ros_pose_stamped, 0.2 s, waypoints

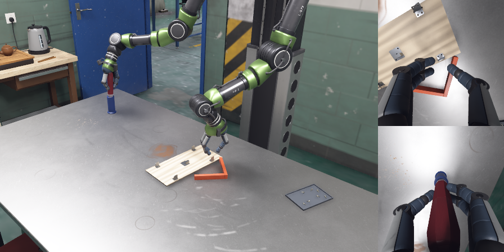R 366 -672 152, 0 -10 -99, -97 -23 2, 19, tips 0 -18 145, 12 19 146, -12 17 146. L 388 42 70, -9 -13 -99, -80 59 -1, 24, tips 0 21 146, 12 -20 147, -12 -20 147. Base. Camera 1408 800 836, -67 -59 -46, -67 75 2
right_pose: {position: {x: 0.3661, y: -0.6718, z: 0.1525}, orientation: {x: 0.783, y: -0.620, z: 0.031, w: 0.040}}
right_gripper: {position: 0.0192}
right_thumb: {thumb_x: 0.0000, thumb_y: -0.0184, thumb_z: 0.1447}
right_index: {index_x: 0.0115, index_y: 0.0186, index_z: 0.1465}
right_middle: {middle_x: -0.0115, middle_y: 0.0173, middle_z: 0.1460}
left_pose: {position: {x: 0.3880, y: 0.0422, z: 0.0698}, orientation: {x: 0.448, y: -0.890, z: 0.039, w: 0.071}}
left_gripper: {position: 0.0239}
left_thumb: {thumb_x: 0.0000, thumb_y: 0.0209, thumb_z: 0.1456}
left_index: {index_x: 0.0115, index_y: -0.0199, index_z: 0.1467}
left_middle: {middle_x: -0.0115, middle_y: -0.0204, middle_z: 0.1465}
base: {forward: 0.0000, left: 0.0000, turn_left: 0.000}

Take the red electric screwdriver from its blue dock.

right_pose: {position: {x: 0.3660, y: -0.6697, z: 0.1729}, orientation: {x: 0.786, y: -0.617, z: 0.032, w: 0.037}}
right_gripper: {position: 0.0046}
right_thumb: {thumb_x: 0.0000, thumb_y: 0.0026, thumb_z: 0.1357}
right_index: {index_x: 0.0115, index_y: -0.0004, index_z: 0.1395}
right_middle: {middle_x: -0.0115, middle_y: 0.0016, middle_z: 0.1403}
left_pose: {position: {x: 0.3876, y: 0.0425, z: 0.0694}, orientation: {x: 0.448, y: -0.890, z: 0.039, w: 0.071}}
left_gripper: {position: 0.0245}
left_thumb: {thumb_x: 0.0000, thumb_y: 0.0216, thumb_z: 0.1455}
left_index: {index_x: 0.0115, index_y: -0.0200, index_z: 0.1467}
left_middle: {middle_x: -0.0115, middle_y: -0.0204, middle_z: 0.1463}
base: {forward: 0.0002, left: 0.0005, turn_left: 0.000}
